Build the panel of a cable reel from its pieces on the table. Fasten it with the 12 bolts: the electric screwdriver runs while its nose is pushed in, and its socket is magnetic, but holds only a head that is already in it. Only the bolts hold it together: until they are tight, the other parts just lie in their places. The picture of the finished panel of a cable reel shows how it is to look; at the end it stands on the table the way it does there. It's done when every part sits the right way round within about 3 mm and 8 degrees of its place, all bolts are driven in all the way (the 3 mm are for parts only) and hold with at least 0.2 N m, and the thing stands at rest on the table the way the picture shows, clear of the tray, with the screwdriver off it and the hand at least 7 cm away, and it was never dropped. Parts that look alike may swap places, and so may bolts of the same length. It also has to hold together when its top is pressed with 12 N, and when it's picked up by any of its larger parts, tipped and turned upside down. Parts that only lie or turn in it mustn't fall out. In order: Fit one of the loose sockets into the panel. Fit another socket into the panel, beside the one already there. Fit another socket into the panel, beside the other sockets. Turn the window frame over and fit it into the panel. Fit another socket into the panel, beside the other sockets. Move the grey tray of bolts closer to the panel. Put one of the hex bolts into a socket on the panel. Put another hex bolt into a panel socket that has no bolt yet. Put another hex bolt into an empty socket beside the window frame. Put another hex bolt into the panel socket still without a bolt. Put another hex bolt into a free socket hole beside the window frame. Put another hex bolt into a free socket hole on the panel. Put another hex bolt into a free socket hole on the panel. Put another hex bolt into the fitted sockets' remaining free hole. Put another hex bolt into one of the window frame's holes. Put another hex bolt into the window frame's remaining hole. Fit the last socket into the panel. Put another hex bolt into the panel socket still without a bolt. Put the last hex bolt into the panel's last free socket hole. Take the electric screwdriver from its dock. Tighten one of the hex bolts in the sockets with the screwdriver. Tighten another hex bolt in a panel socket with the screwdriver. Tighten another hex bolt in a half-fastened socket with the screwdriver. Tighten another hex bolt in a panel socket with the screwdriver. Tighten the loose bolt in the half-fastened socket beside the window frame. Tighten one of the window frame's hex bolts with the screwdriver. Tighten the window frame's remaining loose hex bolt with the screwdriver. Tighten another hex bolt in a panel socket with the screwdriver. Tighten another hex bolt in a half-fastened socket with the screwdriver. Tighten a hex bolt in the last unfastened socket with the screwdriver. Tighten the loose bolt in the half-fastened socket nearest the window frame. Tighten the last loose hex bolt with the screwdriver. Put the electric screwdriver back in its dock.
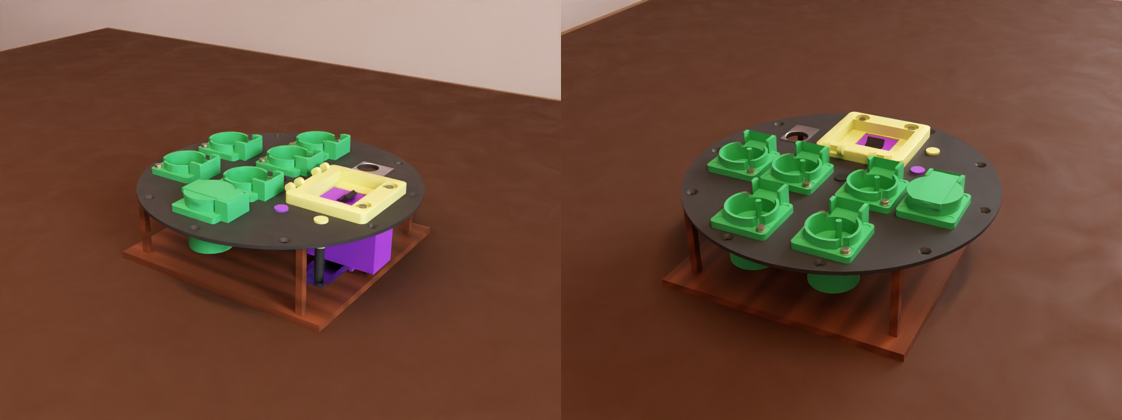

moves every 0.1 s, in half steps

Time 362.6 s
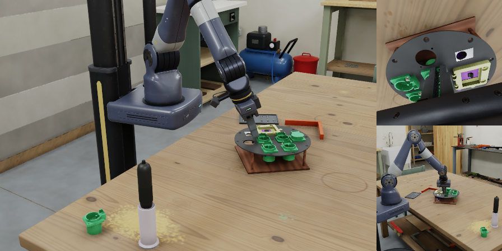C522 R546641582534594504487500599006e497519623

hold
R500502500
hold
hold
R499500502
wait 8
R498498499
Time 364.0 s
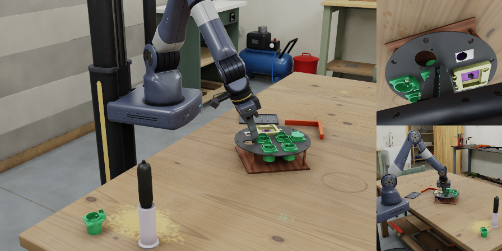C522 R546641582534594504487500599006e497519623

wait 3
R499500502
hold
hold
R500500500500500500503
hold
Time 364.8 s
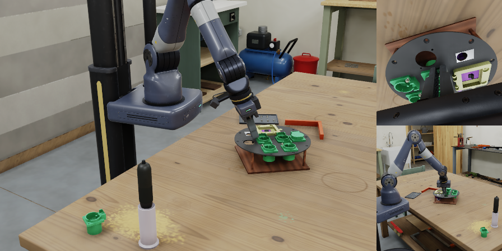C522 R546642581534594504487500599006e497520623

hold
hold
hold
hold
hold
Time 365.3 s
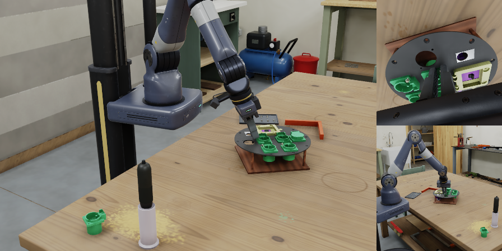C522 R546642581534594504487500599008e498520622

hold
hold
hold
hold
hold
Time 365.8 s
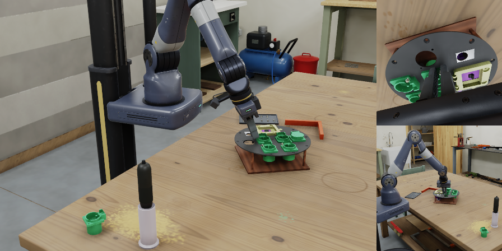C522 R546642581534594504487500599008e498520622

hold
hold
hold
hold
hold
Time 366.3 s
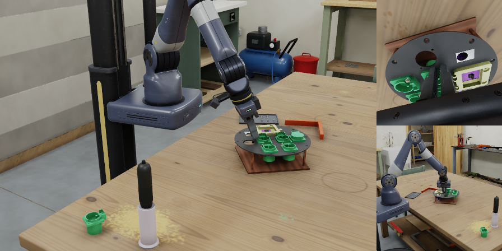C522 R546642581534594504487500599008e498520622

hold
hold
hold
hold
hold
